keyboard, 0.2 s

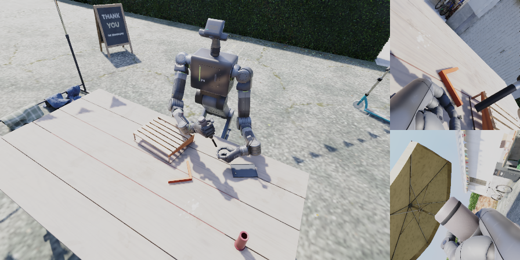R 145 635 820, 86 -51 6, 1 -10 -99, 0, tips 36 63 103, 20 36 71, 5 34 70, -9 30 67, -21 29 65. L 170 852 827, -86 13 49, 45 -22 86, 0, tips 18 -41 105, 19 -53 107, 7 -45 62, -10 -43 56, -22 -42 51. Base. Camera 948, 3 65 76, 100 -5 0

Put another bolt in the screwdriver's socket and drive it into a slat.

L> thumb -1 0 2
